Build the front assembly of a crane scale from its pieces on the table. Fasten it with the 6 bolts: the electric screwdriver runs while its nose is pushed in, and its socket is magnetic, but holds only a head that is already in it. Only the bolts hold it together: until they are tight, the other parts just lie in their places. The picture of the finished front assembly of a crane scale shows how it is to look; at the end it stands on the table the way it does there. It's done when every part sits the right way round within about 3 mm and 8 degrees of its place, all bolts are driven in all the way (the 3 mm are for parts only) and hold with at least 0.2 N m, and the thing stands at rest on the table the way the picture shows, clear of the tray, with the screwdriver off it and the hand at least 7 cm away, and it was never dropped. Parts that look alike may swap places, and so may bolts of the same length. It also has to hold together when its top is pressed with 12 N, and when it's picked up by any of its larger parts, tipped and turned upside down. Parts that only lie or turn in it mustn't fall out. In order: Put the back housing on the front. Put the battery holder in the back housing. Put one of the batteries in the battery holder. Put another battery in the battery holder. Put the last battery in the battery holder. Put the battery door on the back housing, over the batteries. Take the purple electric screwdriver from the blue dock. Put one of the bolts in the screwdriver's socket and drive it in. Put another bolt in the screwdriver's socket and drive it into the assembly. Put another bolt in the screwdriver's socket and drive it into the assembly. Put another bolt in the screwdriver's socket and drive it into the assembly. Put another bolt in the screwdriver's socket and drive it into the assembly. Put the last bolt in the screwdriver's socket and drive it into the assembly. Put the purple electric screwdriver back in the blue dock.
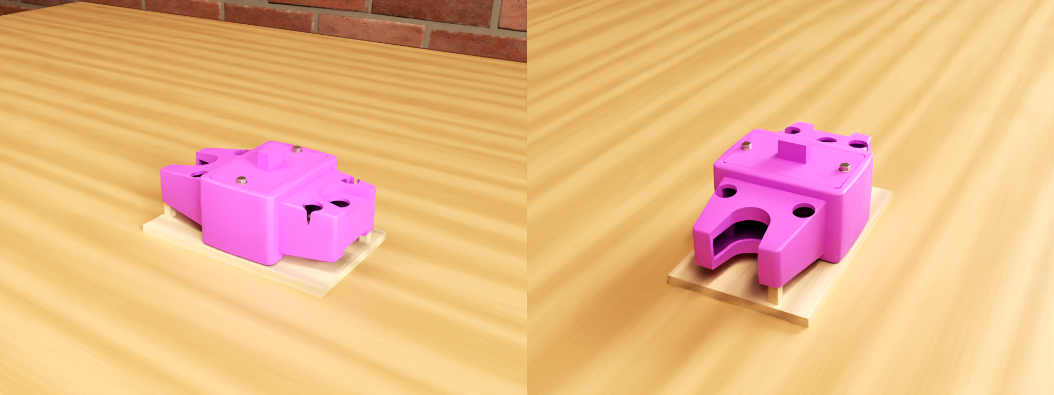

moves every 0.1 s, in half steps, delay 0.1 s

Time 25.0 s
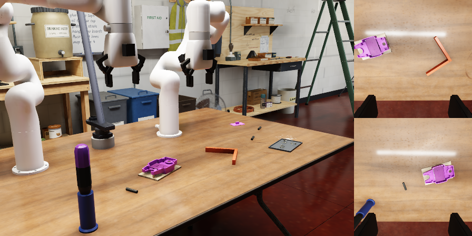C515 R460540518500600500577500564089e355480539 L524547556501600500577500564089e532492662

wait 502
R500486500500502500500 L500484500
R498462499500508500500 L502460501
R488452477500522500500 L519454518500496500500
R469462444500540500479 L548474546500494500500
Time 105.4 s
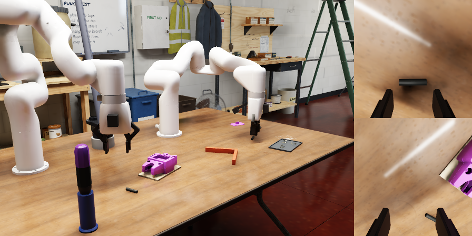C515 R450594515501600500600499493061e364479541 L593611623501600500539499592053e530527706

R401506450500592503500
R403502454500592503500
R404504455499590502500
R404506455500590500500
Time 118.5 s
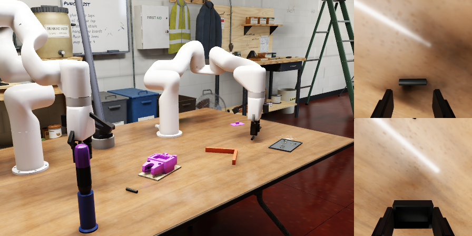C515 R429593505499600499484499401051e349482555 L593611623501600500539499592053e530526706

R609492551501432498500
R603494551501438498500
R606494551501440498500
R607494554500442497500
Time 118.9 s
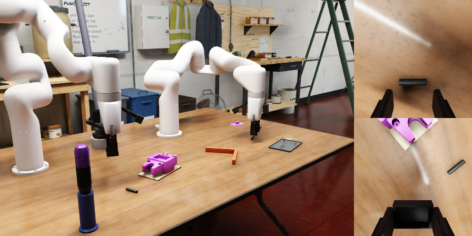C515 R451591515499600500531500405051e362479546 L593611623501600500539499592053e530526706

R605494555501444498500
R604498554501448498500
R605508555500450500500
R596524550498454499500
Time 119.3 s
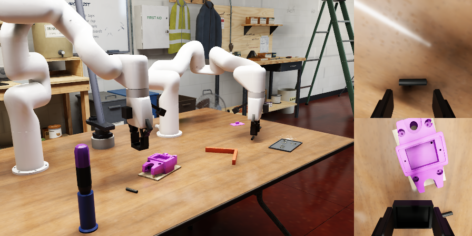C515 R473591526500600500565501424051e378480541 L593611623501600500539499592053e530526706

R581534540498462499500
R553544524501474498500
R525546511501486498500
R503532500500496497500
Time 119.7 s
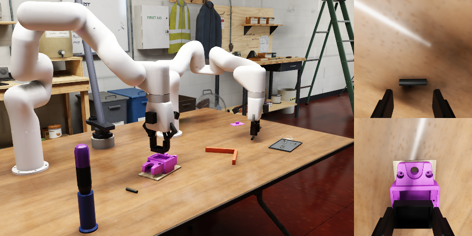C515 R487598534499600500582501442051e394485538 L593611623501600500539499592053e530526706

hold
hold
hold
hold
hold
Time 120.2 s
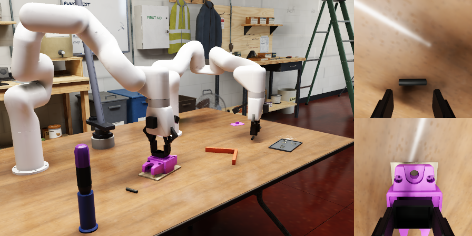C515 R487601534500600500582500443051e396486538 L593611623501600500539499592053e530526706

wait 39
R502504501503498500500
R502510501507498501500
R501514498507500501500
R501510498
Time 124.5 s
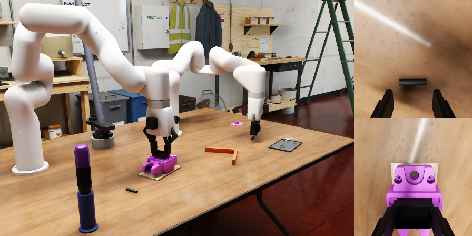C515 R487602534500600502582501443051e397486537 L593611623501600500539499592053e530526706

R500506500
hold
hold
R498502499
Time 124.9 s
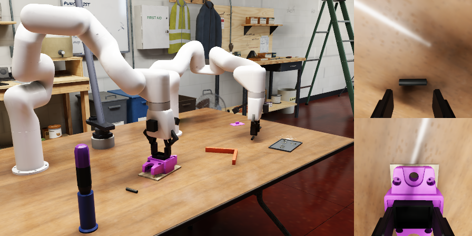C515 R487603534500600504582502443051e397487537 L593611623501600500539499592053e530526706

R500502494
R501502493
R500502494
hold
R502502501496500499500
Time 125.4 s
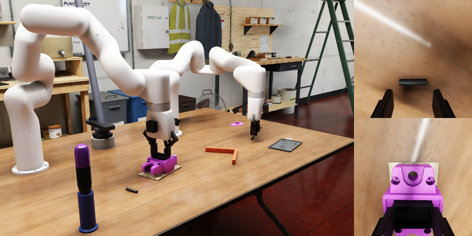C515 R487603533500600504582502443051e398487536 L593611623501600500539499592053e530526706

R502506504493498499500
R499508504493498499500
hold
R500502500
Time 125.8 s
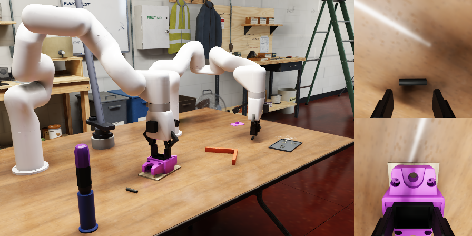C515 R487605533500600500583500444051e398487537 L593611623501600500539499592053e530526706

hold
hold
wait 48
L500504500e502508504
L497512500
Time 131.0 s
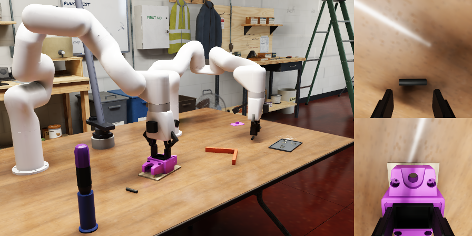C515 R487605533501600500583499444051e398487537 L593611623501600500539499592053e530526706

L496518502500498500500
L496520502
L499516502
L498514499
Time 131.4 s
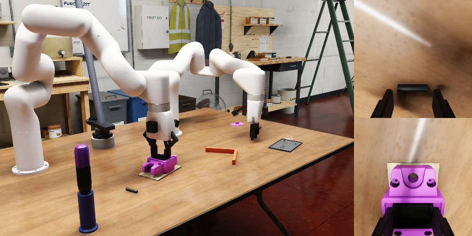C515 R487605533501600500583499444051e398487537 L592615623501600500538499592053e531528707

hold
hold
L502500501
L502500501500500500482
hold
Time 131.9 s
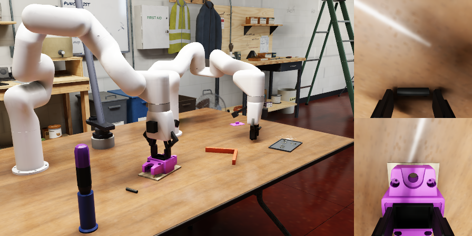C515 R487605533501600500583499444051e398487537 L592616623501600500538499592053e531529707

hold
hold
hold
hold
